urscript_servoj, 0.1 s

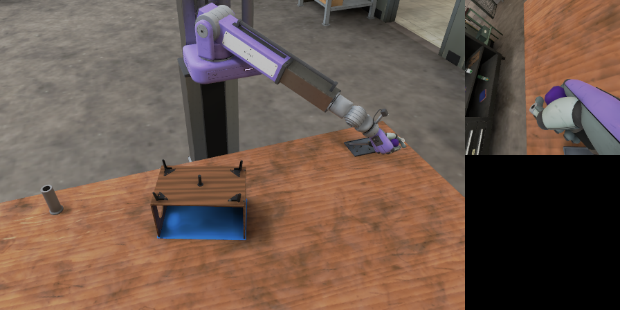R joints -40 70 194 41 -26 58, 607 587 75, -15 93 -34, 80 -9 -59, 0, tips 37 65 102, 19 31 73, 5 29 74, -8 26 69, -20 27 69. Torso joints 695. Base. Camera 1567 -364 1031, -74 20 -64, 29 96 -3
servoj([-0.6912, 1.2165, 0.194, 0.7144, -0.4617, 1.0098])
rq_move(255)
set_thumb([0.037, 0.065, 0.102])
set_index([0.019, 0.031, 0.073])
set_middle([0.005, 0.029, 0.074])
set_ring([-0.008, 0.026, 0.069])
set_little([-0.020, 0.027, 0.069])
set_torso([0.695])
set_base([0.000, 0.000, 0.0000])

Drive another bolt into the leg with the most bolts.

servoj([-0.6923, 1.2152, 0.191, 0.7227, -0.4658, 0.9973])
set_thumb([0.035, 0.070, 0.099])
set_index([0.019, 0.031, 0.062])
set_middle([0.005, 0.028, 0.073])
set_ring([-0.009, 0.029, 0.054])
set_little([-0.017, 0.027, 0.052])
